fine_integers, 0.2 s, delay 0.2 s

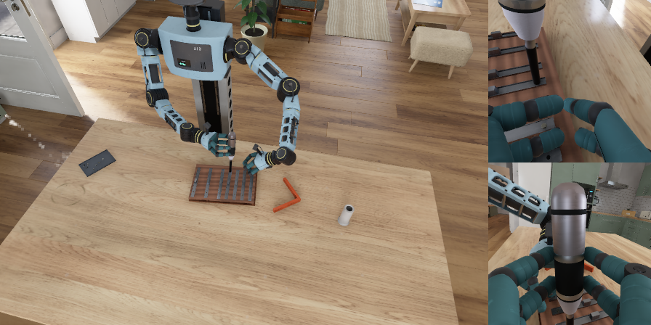R 465 273 166, 23 97 1, 96 -23 15, 25, tips 19 -21 131, 19 21 130, -19 21 130, -19 -21 130. L 444 334 55, -12 -81 -57, -99 15 0, 0, tips 1 0 132, 19 -13 105, -19 -13 106, -19 13 106. Base. Camera 1331 548 1166, -62 -15 -77, -23 97 -1
46529,27292,16606,-13107,-12077,-14873,2546,1890,-2095,13068,1857,2072,13020,-1857,2072,13031,-1857,-2101,13024,44372,33394,5467,15008,-17399,7839,0,135,3,13218,1857,-1282,10530,-1857,-1256,10576,-1857,1266,10584,0,0,0

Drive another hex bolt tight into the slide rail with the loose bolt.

43427,28271,15877,-12051,-14178,-16346,1047,1833,-6,12195,1957,-1025,11423,-1757,-1030,11526,-1757,999,11521,44377,33394,5460,15011,-17402,7839,0,126,5,13213,1857,-1288,10523,-1857,-1272,10581,-1857,1287,10586,4,-4,0
